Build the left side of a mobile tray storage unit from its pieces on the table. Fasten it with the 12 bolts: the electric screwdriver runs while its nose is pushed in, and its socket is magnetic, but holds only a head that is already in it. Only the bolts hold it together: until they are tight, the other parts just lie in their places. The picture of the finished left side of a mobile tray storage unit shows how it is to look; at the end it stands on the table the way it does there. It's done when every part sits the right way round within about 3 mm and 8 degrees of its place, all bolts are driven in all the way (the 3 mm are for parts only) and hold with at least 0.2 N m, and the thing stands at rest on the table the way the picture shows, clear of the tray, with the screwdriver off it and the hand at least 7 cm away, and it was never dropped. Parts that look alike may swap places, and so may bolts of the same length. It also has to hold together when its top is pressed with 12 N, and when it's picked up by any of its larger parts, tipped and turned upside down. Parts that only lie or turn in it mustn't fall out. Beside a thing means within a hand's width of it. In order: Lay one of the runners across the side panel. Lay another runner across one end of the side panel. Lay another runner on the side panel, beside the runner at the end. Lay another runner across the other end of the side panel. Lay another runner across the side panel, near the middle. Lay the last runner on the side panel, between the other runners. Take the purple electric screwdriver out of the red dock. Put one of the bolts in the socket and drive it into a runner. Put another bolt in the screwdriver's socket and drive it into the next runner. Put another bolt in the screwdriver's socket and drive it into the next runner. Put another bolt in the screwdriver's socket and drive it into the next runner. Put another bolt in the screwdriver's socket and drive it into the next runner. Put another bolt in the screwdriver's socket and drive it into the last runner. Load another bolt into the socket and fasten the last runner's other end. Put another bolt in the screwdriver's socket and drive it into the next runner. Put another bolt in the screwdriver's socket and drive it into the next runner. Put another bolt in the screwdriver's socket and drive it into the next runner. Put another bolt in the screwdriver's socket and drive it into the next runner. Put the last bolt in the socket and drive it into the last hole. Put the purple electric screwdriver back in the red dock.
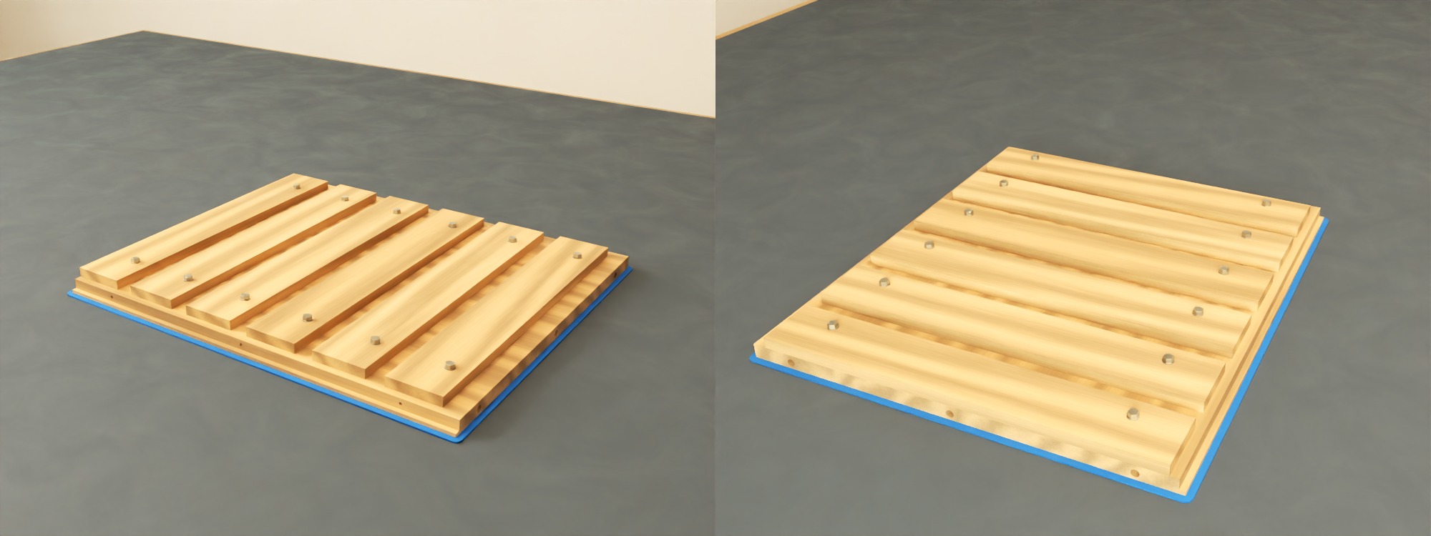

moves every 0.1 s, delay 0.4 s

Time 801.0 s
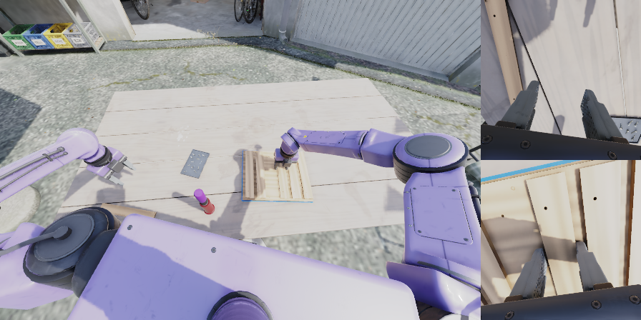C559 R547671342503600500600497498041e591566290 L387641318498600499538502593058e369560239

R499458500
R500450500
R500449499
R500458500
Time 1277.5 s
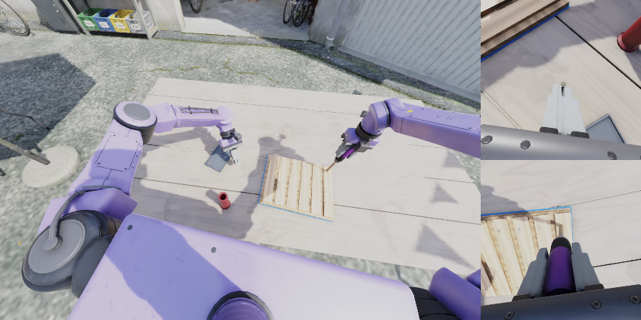C559 R601634337502600500599498485030e615540263 L498661342538569439415501448002e430580324

L526492499483482480500
R501506500 L519494500489486486500
L511497500493491491500
hold
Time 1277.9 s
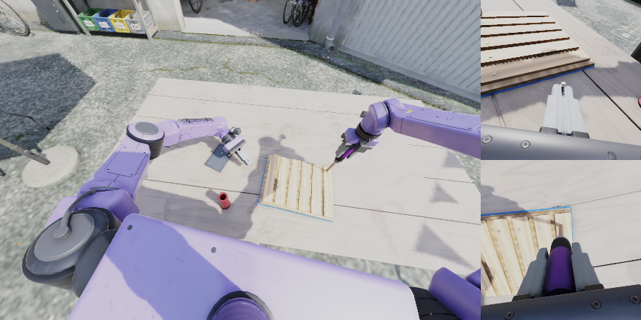C559 R601634337502600500599498485030e615540263 L511657339571532438434501425002e430594320

L502500500
hold
hold
hold
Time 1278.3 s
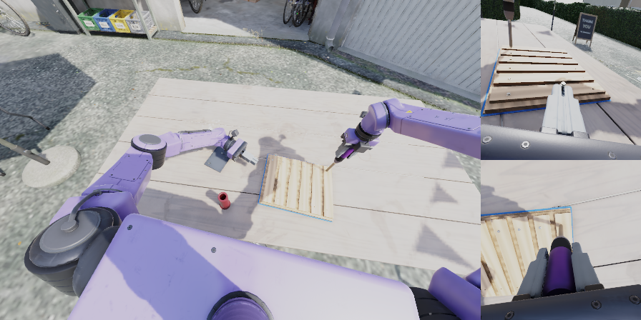C559 R601634337502600500599498485030e615541264 L517655339584512447446500416002e429599317

hold
R500505500
hold
hold
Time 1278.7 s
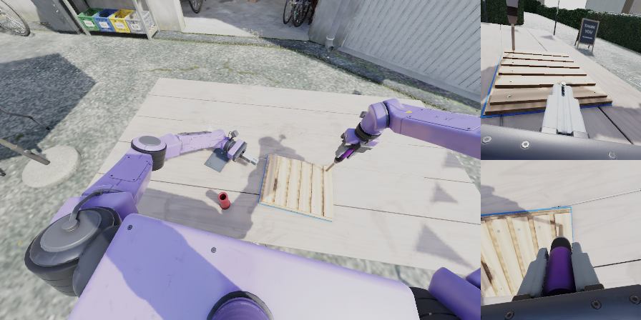C559 R601634337502600500599498485030e615541264 L517655339584511447447500415002e429599317

R501505500
hold
R501506500
hold
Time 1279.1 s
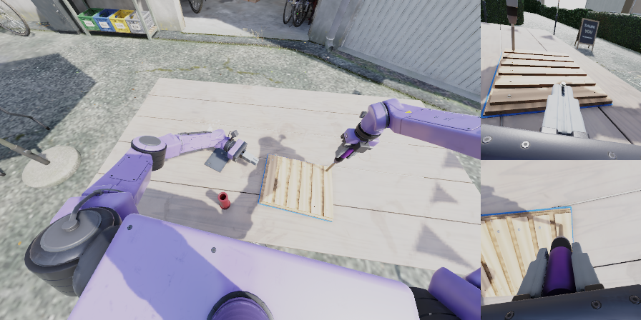C559 R601635337502600500599498485030e615541264 L517655339584511447447500415002e429599317

hold
hold
hold
hold
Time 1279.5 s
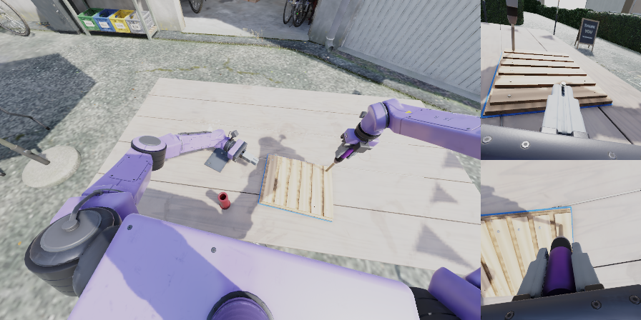C559 R601635337502600500599498485030e615541264 L517655339584511447447500415002e429599317

hold
hold
R501506500
hold
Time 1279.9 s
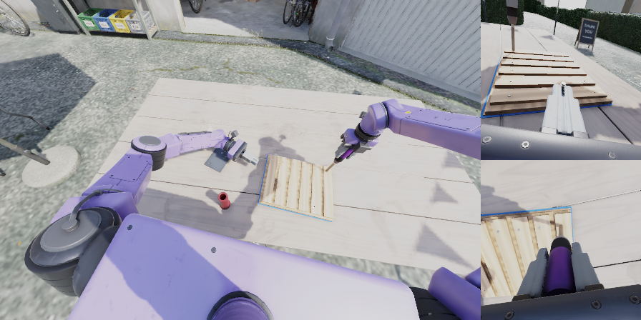C559 R601635337502600500599498485030e615541264 L517655339584511447447500415002e429599317

hold
hold
hold
hold
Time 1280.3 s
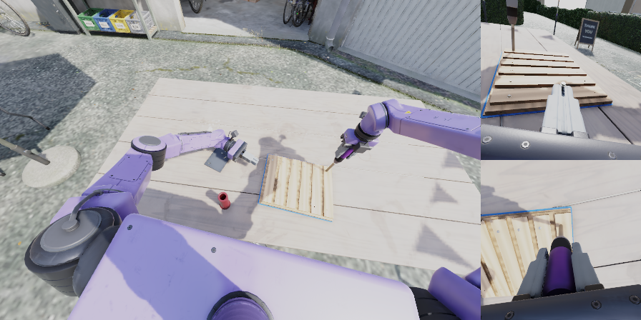C559 R601635337502600500599498485030e615541264 L517655339584511447447500415002e429599317

hold
hold
hold
hold
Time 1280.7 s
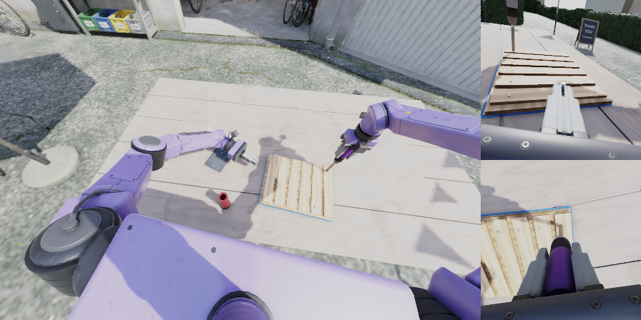C559 R601635337502600500599498485030e615541264 L517655339584511447447500415002e429599317

hold
hold
hold
hold
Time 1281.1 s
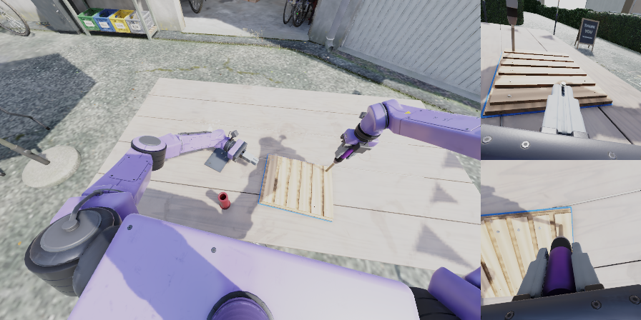C559 R601635337502600500599498485030e615541264 L517655339584511447447500415002e429599317

R501504500
hold
hold
hold
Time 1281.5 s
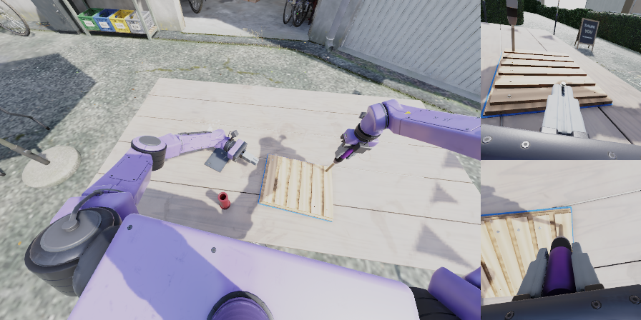C559 R601635337502600500599498486030e615541264 L517655339584511447447500415002e429599317

hold
hold
hold
hold
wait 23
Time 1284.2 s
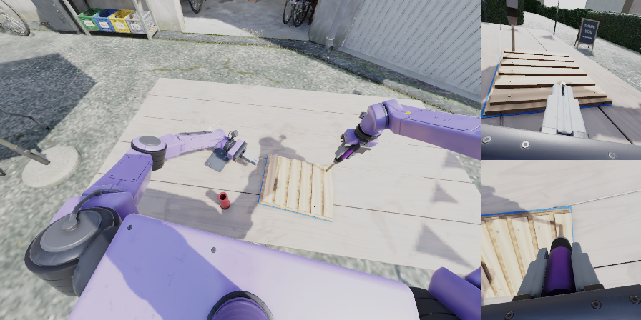C559 R601635337502600500599498485030e615541264 L517655339584511447447500415002e429599317

hold
R501503500
R501501500
R501498500
R499493499
R495485499
R486476500
R468473501
R451478501
R440482502
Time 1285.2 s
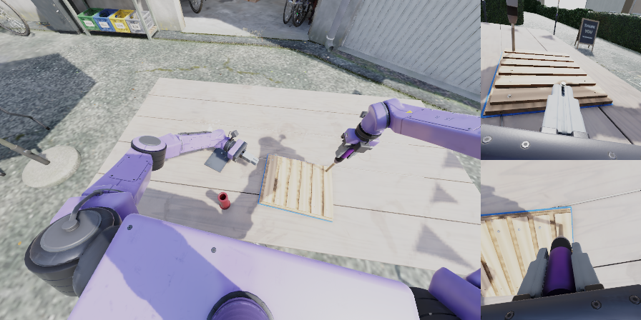C560 R601634336502600500599498485030e615540262 L517655339584511447447500415002e429599317

R437484501
R437483501
R437483501
R437484502
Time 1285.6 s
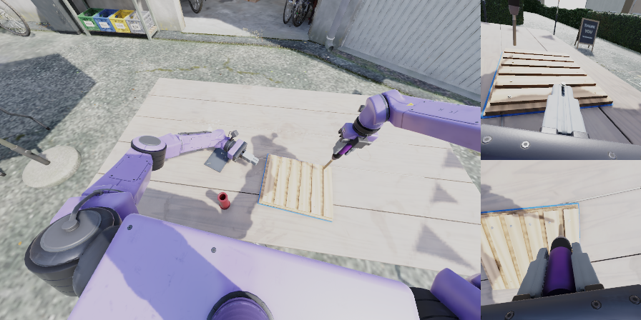C559 R590626337502600501599498485030e611535264 L517655339584511447447500415002e429599317

R437485502500500500500
R437485502
R437484502e466490518
R437484502
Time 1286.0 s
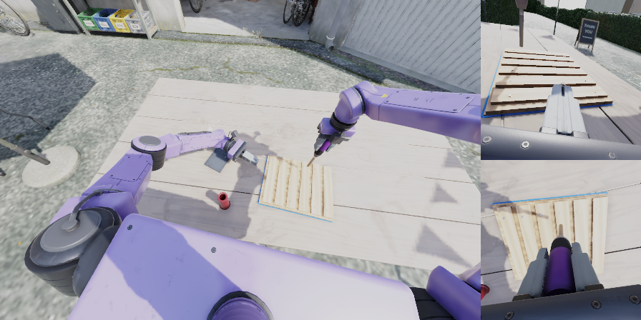C559 R569621337502600500599498485030e604531270 L517655339584511447447500415002e429599317

R437484502
R438484502
R440485502
R447487502
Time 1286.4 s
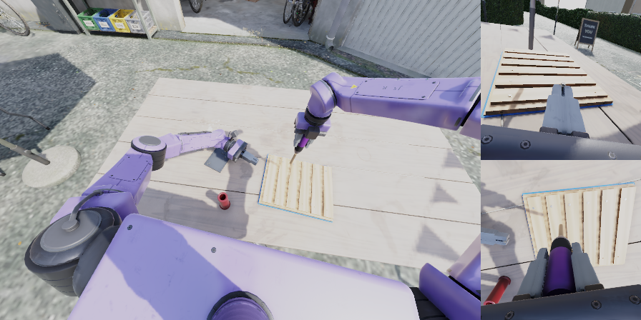C560 R548616338502600500599498485030e593528276 L517655339584511447447500415002e429599316

R456489500
R469492500
R480494499
R490497500
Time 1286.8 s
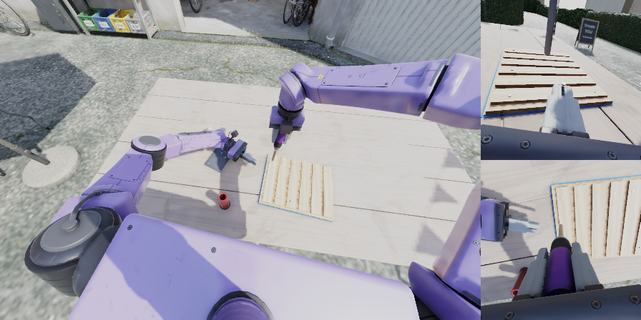C559 R528611339503600500599497485030e580527281 L517655339584511447447500415002e429599317

hold
hold
hold
hold
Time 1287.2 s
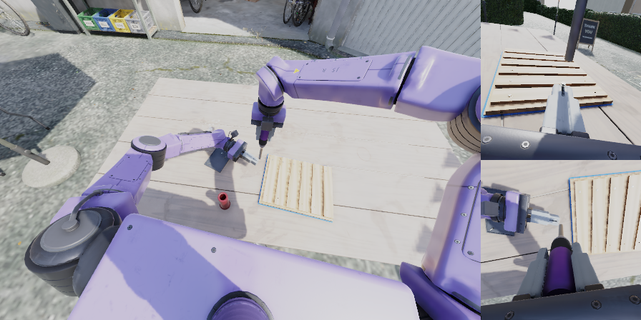C559 R517609339502600500599498485030e575527283 L517655339584511447447500415002e429599317

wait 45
R500502500
R500505501
R500511502
R501515503
R501516503e497506504
